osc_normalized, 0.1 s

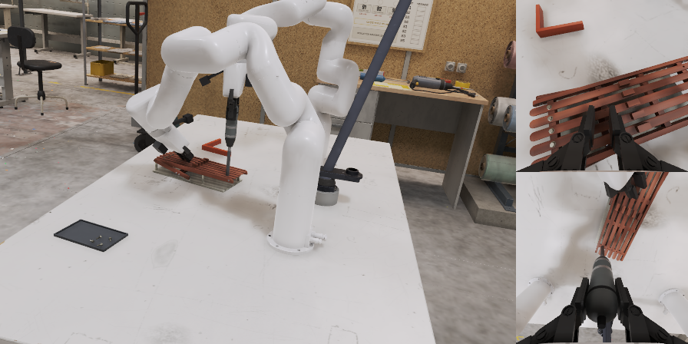R 311 47 262, -1 2 -100, 9 -100 -2, 35. L 478 -12 76, -37 -60 -70, -85 53 0, 20. Camera -16 1429 593, 15 -93 -35, -97 -20 10

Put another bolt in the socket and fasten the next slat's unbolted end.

[0.000, 0.000, 0.013, 0.000, 0.000, 0.000, 0.55, 0.000, 0.001, 0.006, 0.000, 0.000, 0.000, 0.55]
